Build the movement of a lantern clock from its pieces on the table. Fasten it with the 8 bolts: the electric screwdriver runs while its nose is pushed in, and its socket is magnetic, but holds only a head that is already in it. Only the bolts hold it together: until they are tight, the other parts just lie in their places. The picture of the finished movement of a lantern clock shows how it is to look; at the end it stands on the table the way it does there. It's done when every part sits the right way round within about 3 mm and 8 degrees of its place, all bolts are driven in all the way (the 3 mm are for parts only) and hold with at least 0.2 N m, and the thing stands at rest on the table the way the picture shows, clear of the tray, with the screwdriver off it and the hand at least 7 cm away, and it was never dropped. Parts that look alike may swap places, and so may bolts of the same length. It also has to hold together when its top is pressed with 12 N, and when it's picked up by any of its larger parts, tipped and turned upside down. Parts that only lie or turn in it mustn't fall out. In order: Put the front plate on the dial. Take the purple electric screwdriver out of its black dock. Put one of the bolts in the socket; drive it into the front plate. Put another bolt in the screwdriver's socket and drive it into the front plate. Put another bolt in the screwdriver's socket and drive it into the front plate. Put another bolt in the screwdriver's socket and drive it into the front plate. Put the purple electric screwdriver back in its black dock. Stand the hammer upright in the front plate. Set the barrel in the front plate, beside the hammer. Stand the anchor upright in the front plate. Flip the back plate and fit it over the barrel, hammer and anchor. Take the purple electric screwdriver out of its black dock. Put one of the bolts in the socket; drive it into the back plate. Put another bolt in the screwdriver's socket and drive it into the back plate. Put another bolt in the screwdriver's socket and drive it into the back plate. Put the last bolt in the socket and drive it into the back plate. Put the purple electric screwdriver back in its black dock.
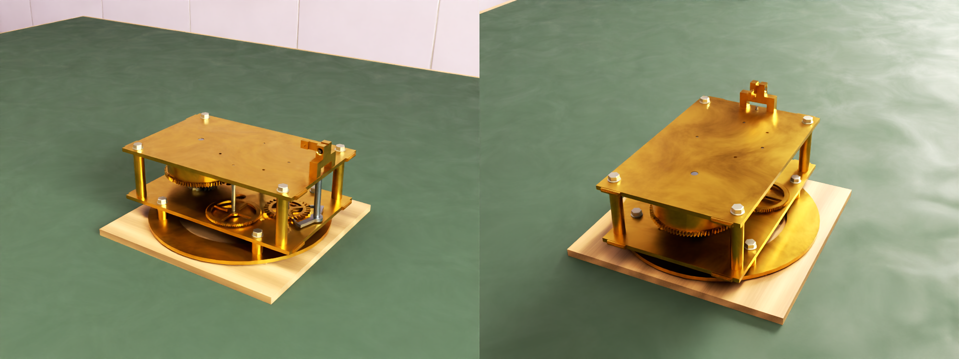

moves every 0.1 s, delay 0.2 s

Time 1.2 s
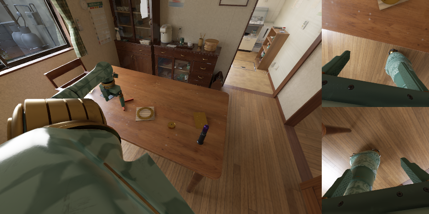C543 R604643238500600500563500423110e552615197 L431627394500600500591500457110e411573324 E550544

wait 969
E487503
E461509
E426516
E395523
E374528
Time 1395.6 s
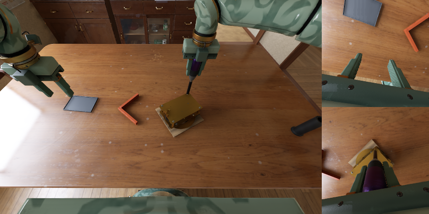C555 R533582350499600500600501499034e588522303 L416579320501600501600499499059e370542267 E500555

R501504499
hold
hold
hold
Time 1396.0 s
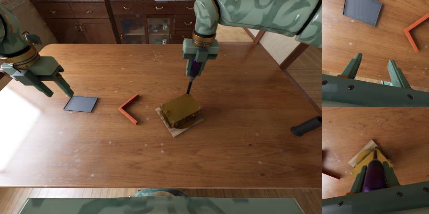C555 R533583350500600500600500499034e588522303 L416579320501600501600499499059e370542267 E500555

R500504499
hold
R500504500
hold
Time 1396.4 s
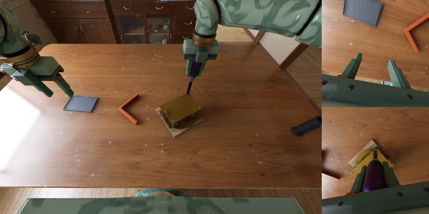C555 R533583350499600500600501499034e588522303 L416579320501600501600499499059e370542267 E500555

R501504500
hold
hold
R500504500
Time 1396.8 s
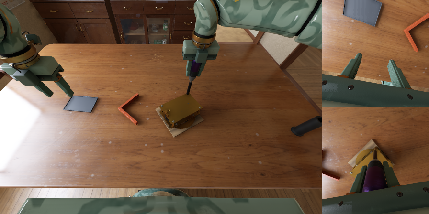C555 R533583350500600500600500499034e588523303 L416579320501600501600499499059e370542267 E500555

hold
R500504500
hold
R500504499
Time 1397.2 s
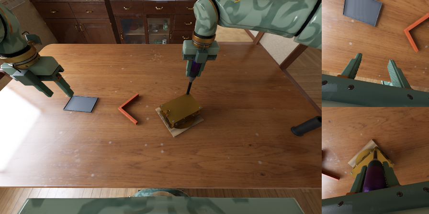C555 R533584350500600500600500499034e588523303 L416579320501600501600499499059e370542267 E500555

hold
R500504500
R501504500
hold
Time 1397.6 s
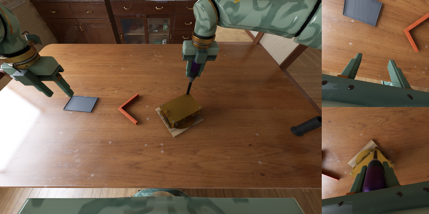C555 R533584350500600500600500499034e588523303 L416578320501600501600499499059e370542267 E500555

hold
hold
hold
hold
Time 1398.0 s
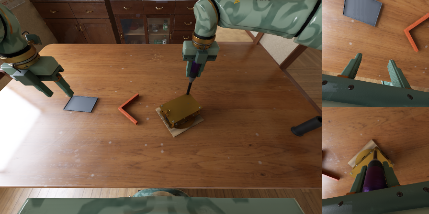C555 R533584350499600500600501499034e588523303 L416578320501600501600499499059e370542267 E500555

hold
hold
hold
hold
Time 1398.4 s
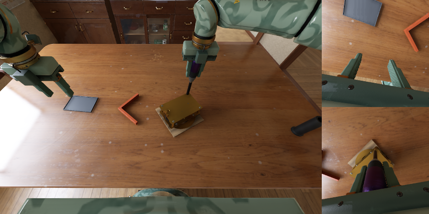C555 R533584350499600500600501499034e588523303 L416578320501600501600499499059e370542267 E500555

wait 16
R500502500
R500499500
R501496500
R500491499
R498485499
R494482497
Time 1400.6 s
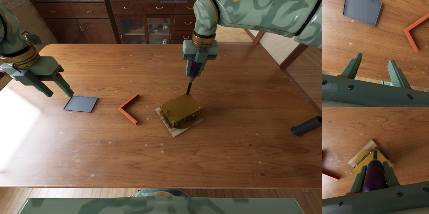C555 R533583350500600500600500499034e588522303 L416579320501600501600499499059e370542267 E500555

R489485493
R483489490
R478494487
R474497485
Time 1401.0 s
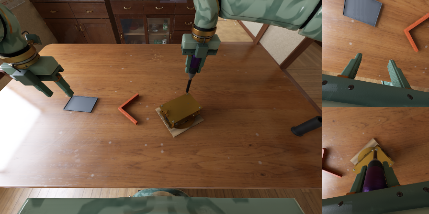C555 R529577348500600500600500499034e586519303 L416578320501600501600499499059e370542267 E500555

R472498482
R471498482
R471499483
R472499484
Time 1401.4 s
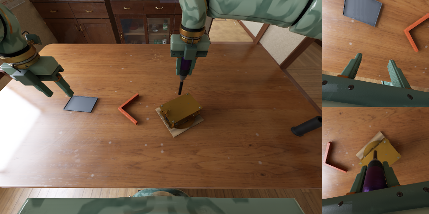C555 R520576342500600500600500499034e582518304 L416578320501600501600499499059e370542267 E500555

R473500484
R476502486
R480506488
R487508491
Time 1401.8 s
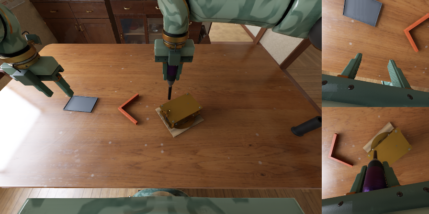C555 R507577335500600500600500499034e572518306 L416578320501600501600499499059e370542267 E500555

R494507495
R498504498
hold
hold
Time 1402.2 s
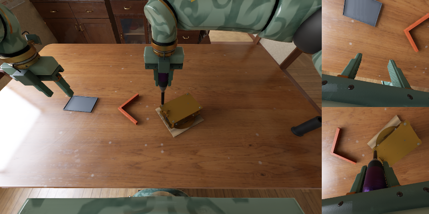C555 R502580332500600500600500499034e570520307 L416579320501600501600499499059e370542267 E500555

hold
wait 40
R500500499
hold
R500502499
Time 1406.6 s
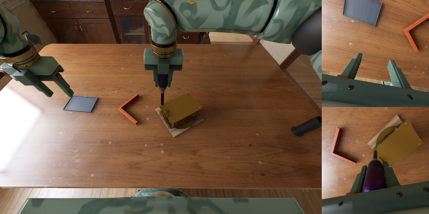C555 R502580332500600500600500499034e570520307 L416579320501600501600499499059e370542267 E500555

R500503500
R500504500
R501503500
R501502499
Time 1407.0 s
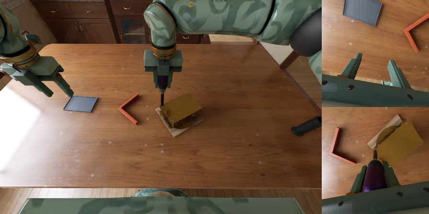C555 R502582332500600500600500499034e570521307 L416579320501600501600499499059e370542267 E500555

R501502499
R501504499
R501504500
R501504500
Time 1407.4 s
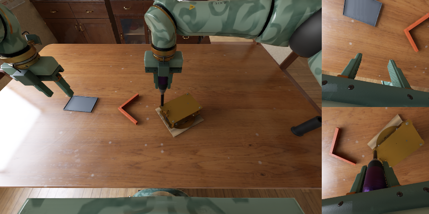C555 R502583332499600500600501499034e570522307 L416579320501600501600499499059e370542267 E500555

R500505499
hold
R501505500
R501503500
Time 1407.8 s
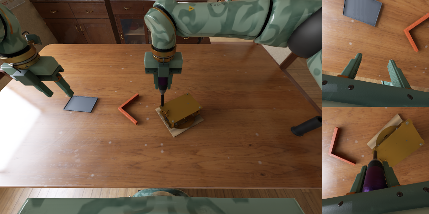C555 R502584332500600500600500499034e570522308 L416579320501600501600499499059e370542267 E500555

hold
hold
hold
hold
hold
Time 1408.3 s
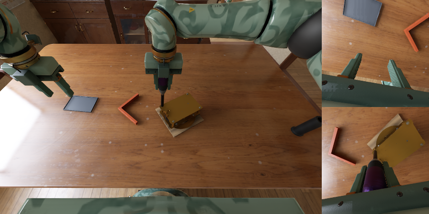C555 R502584332499600500600501499034e570523308 L416578320501600501600499499059e370542267 E500555

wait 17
R501502500
R501501499
R500498499
R500494500
R502490500
R504483499
R511483498 L500499498500500501500
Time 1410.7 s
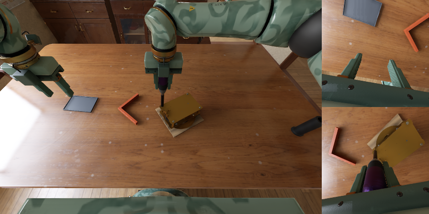C555 R502583332499600499600501499034e570521307 L416579320501600501600499499059e370542267 E500555

R518487498
R527492499e525498495
R534495498
R539498497
